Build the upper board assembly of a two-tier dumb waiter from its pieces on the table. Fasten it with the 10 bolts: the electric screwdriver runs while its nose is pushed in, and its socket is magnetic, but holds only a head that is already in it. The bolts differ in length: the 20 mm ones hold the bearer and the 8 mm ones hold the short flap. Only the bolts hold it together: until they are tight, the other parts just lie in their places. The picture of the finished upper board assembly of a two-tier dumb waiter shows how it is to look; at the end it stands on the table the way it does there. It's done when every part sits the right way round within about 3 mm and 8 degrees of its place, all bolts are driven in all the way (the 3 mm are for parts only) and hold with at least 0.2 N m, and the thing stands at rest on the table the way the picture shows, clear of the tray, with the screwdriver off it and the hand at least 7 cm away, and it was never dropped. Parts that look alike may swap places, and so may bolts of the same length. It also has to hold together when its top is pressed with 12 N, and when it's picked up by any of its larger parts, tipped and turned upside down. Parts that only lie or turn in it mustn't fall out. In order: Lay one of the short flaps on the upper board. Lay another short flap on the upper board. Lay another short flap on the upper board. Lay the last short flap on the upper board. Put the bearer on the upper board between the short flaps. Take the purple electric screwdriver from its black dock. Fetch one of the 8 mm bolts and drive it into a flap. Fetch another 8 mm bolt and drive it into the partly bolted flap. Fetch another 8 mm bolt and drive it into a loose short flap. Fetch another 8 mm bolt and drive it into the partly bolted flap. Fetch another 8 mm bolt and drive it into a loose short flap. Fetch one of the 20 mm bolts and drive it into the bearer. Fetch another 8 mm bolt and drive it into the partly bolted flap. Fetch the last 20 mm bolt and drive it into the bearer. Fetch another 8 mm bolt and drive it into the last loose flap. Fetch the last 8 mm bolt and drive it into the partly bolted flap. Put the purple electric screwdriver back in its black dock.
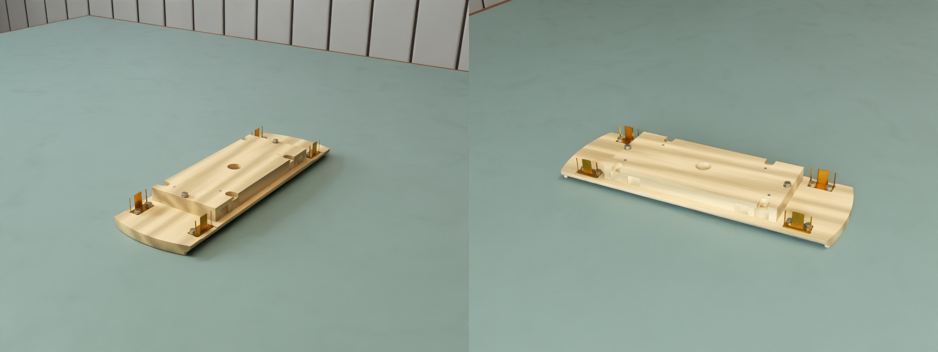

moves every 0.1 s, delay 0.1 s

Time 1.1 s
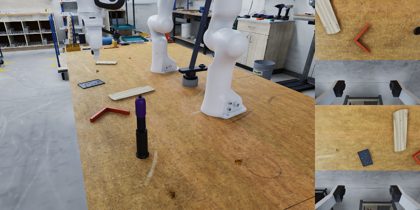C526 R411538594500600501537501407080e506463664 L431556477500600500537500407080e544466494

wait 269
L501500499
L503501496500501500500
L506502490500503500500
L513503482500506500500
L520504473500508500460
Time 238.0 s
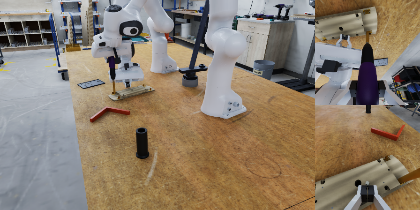C526 R452618551517555418402500479002e458483630 L433579544481591538410500455035e536469502

R499504500e500502496
R500505500 L500502500
R501504499 L500503500
R500504500 L500503500
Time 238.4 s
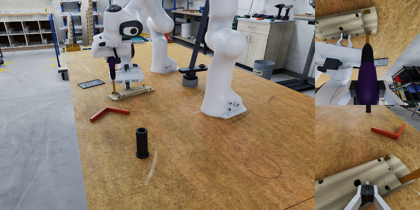C526 R452620551518555418402500479002e457484629 L433579544481591538410500455035e535469502

R500503500 L500503500
R500502499
L500504500
hold
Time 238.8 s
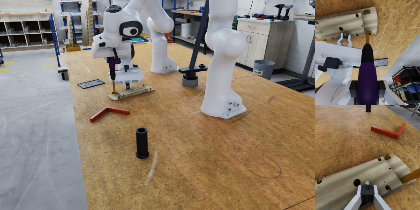C526 R452620551518555418402500479002e457484628 L433579544481591538411500455035e535469502

hold
hold
hold
L500504500
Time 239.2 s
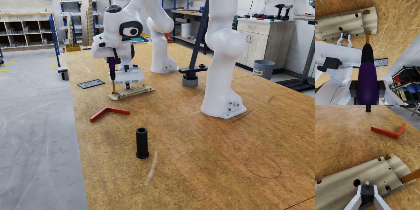C526 R452620551517555418402499479002e457484628 L433579544481591538410500455035e535469502

hold
hold
hold
hold
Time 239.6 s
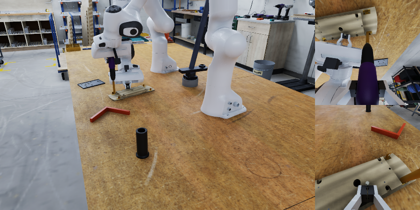C526 R452620551517555418402499479002e457484628 L433579544481591538410500455035e535469502

hold
L500504501
hold
L500504500
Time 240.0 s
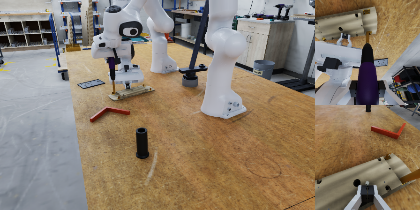C526 R452620551517555418402499479002e457484628 L433579544481591538411500455035e535469502

hold
L500504500
L500505500
hold
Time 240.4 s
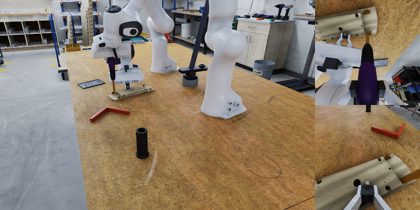C526 R452620551517555418402499479002e457484628 L433580544481591538410500455035e535469502

L501505501
hold
hold
hold
